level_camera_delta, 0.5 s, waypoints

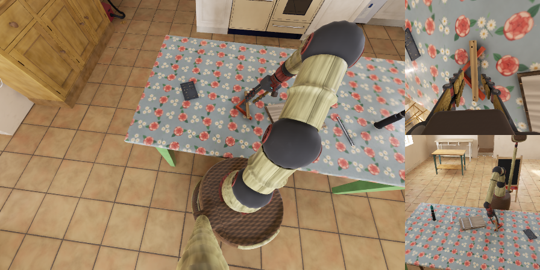R 302 793 590, -41 91 2, 91 41 -4, 45. Base. Camera 1632, 0 91 40, 100 0 0

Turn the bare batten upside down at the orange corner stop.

R488484502498500454500 B500500500
